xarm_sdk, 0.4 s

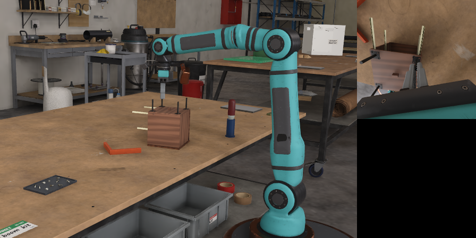R 672 -17 203, 0 0 -100, 56 -83 0, 5. Base. Camera -500 1740 555, 51 -83 -21, -85 -53 3
arm.set_servo_cartesian([672.1, -16.7, 203.3, 179.9, -0.1, 34.4])
arm.set_gripper_position(42)
base.move(0.0, 0.0, 0.0)

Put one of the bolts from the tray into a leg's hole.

arm.set_servo_cartesian([672.9, -16.2, 204.2, 179.9, 0.0, 34.4])
arm.set_gripper_position(142)
